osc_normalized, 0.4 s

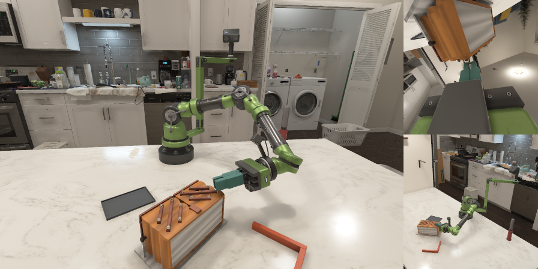R 398 -231 133, -54 -83 -13, 82 -55 13, 5. Camera 634 -599 417, -59 74 -33, 78 62 0

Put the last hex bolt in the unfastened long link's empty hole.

[-0.001, 0.001, 0.011, 0.000, 0.000, 0.000, 0.68]
